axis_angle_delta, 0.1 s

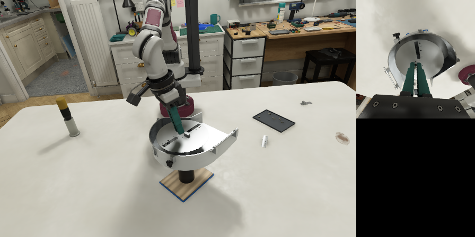R 466 22 227, -7 19 -98, -89 -45 -3, 6. Camera 993 50 613, -83 -4 -56, 1 100 -9

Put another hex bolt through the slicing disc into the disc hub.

position: 0.1 0.0 -0.4; gripper: 0.0
